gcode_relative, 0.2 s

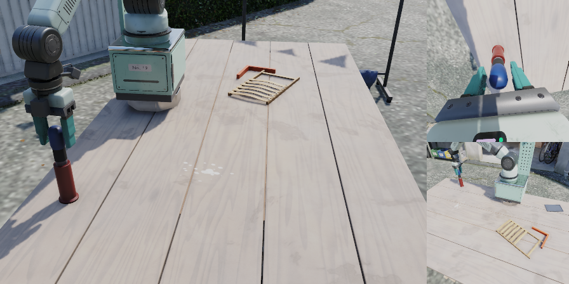R -63 -614 165, 0 0 -100, 99 -10 0, 54. Camera 402 -1425 634, -11 87 -48, 99 13 0

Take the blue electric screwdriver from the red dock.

G91 G1 X-0.3 Y0.2 Z-16.4
